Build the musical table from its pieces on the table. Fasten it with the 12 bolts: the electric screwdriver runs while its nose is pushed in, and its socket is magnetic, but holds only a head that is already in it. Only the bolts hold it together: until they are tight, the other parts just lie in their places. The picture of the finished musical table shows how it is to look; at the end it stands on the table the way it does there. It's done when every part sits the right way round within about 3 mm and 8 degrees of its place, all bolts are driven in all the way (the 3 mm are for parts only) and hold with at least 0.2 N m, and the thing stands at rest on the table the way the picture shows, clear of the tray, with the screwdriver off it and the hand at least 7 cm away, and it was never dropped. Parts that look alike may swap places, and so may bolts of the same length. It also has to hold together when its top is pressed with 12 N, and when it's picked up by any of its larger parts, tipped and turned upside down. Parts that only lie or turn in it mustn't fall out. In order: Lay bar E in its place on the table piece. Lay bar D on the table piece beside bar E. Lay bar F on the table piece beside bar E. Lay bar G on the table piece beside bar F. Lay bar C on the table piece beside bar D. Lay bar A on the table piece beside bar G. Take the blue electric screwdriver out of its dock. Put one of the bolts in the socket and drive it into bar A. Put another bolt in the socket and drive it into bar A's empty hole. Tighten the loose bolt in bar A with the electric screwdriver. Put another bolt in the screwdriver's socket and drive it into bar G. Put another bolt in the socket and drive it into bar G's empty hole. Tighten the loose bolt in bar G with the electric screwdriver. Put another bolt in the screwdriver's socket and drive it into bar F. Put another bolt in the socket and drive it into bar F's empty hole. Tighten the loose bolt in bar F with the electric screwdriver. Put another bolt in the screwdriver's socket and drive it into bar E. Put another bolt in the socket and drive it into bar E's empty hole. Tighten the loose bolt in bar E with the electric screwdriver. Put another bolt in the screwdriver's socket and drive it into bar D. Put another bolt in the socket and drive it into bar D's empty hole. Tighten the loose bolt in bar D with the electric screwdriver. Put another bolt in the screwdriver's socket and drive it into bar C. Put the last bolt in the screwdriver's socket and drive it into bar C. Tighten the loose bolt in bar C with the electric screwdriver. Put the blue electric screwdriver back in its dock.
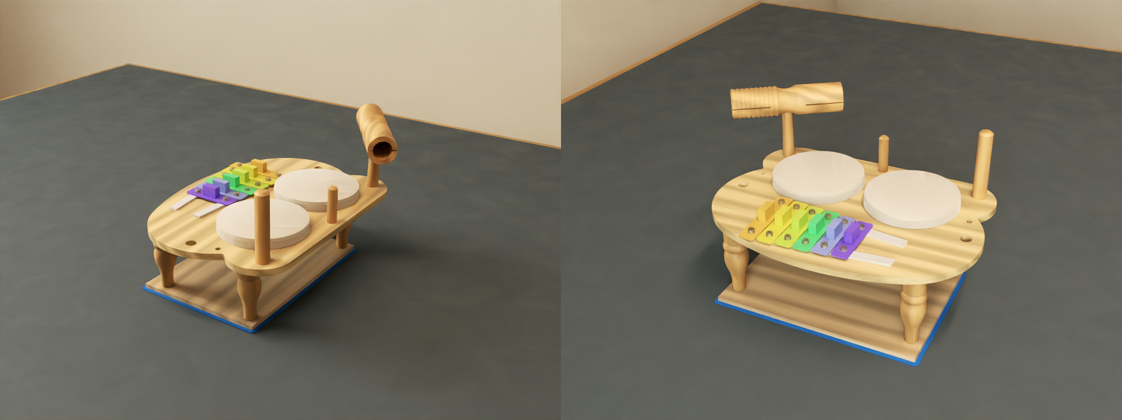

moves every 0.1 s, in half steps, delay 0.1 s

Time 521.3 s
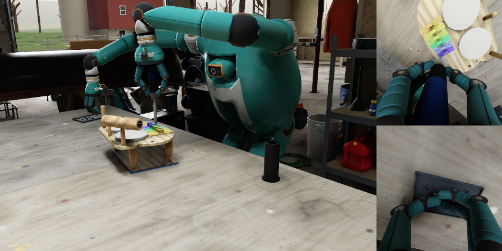C516 R389592643499600501457500410000t500494629i512504630m488504630e440508691 L471547518506600501401506514017t500518645i512483646m488484647e537502493

hold
hold
hold
hold
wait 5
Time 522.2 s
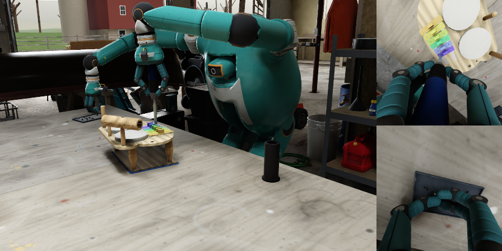C516 R389592643499600501457500410000t500494629i512504630m488504630e440508691 L471547518506600501401506514017t500518645i512483646m488484647e537502493

hold
hold
hold
hold
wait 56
